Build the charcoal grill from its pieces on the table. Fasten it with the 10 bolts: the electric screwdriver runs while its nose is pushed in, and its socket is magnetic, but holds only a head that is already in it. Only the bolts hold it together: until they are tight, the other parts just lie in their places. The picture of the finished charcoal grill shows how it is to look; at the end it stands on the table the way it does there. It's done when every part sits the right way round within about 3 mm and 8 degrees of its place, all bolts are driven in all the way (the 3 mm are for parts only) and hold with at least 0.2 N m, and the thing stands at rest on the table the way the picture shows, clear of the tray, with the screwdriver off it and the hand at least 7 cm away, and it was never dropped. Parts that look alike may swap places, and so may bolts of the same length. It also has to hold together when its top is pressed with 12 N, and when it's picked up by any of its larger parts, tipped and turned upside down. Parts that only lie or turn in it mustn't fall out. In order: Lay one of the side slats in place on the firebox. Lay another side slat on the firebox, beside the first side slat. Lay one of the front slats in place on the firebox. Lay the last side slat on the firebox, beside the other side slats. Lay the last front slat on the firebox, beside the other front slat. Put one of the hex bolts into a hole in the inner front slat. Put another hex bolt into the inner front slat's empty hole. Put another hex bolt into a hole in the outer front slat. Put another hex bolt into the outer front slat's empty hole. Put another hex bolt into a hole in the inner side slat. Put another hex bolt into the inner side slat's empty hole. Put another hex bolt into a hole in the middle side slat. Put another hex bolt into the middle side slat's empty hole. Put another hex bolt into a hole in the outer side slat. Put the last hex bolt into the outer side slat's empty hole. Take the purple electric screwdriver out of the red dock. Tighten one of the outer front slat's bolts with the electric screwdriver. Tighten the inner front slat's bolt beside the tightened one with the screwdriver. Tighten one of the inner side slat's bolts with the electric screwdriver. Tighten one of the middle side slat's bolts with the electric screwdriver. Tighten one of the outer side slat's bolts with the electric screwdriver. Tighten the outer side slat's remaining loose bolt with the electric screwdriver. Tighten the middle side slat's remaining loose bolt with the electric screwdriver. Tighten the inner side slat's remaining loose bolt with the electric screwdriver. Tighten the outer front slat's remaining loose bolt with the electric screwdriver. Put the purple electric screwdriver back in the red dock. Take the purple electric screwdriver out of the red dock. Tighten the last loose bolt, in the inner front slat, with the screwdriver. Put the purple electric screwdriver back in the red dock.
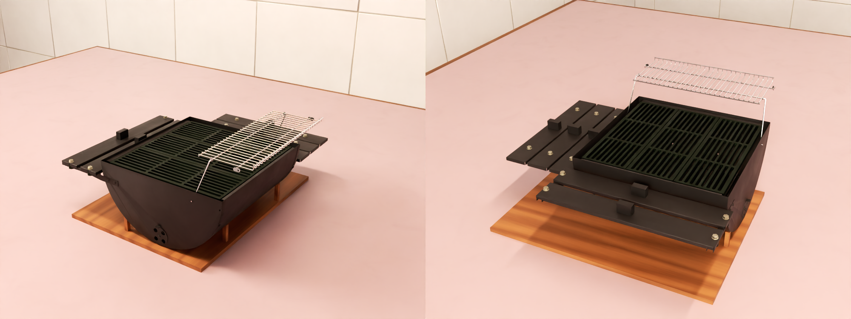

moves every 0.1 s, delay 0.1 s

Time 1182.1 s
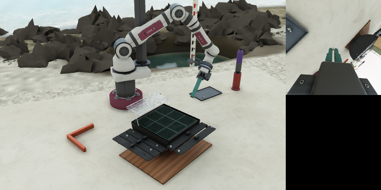C528 R556678577456569443507440421006

R491503478507475529500
R491504478508477529500
R491504479508479528500
R492505481507482526500
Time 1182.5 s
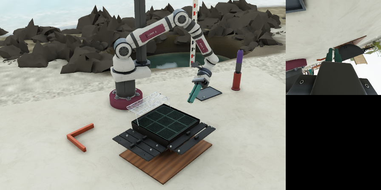C528 R552679567450556434557464426006

R494507484506485523500
R495509487505488519500
R496511490504491516500
R497512493503494510500
